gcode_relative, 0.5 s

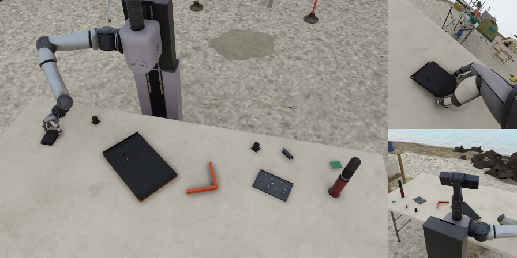R 453 -356 12, 25 0 -97, 0 -100 0, 39, tips 13 3 105, 13 73 105, 5 38 53, -9 36 47. Base. Camera 1229 541 1125, -64 -15 -76, -22 98 -1

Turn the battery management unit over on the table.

G91 G1 X0.0 Y0.0 Z0.0 A0.0 B0.0 C0.0 S53.3
M100 (thumb) -0.4 -3.0 -0.1
M100 (index) -0.1 4.9 -0.4
M100 (middle) 0.0 -0.7 6.9
M100 (ring) 0.0 -1.4 6.0
